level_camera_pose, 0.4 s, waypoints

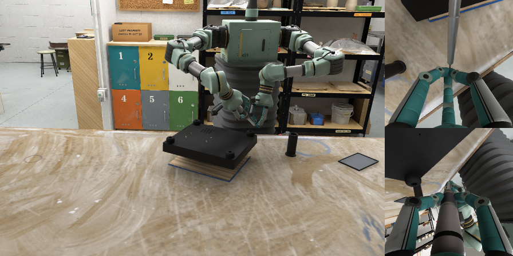R 220 451 1300, 52 68 52, 0 -61 79, 24, tips 0 -20 146, 17 10 146, -18 9 146. L 313 542 1388, -18 97 -19, -96 -13 25, 0, tips 0 3 145, 4 -1 145, -5 -5 147. Base. Camera 641, 0 38 93, 100 -1 0
R555613575552568552500439579024t500500500i500500500m500500500 L578636597482597481404487525000t500500500i500500500m500500500 B500500500

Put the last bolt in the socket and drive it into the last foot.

R553610573552568552500439579020t501532479i465476466m534480473 L578636597482597481404487525050t500471477i465519463m538524459
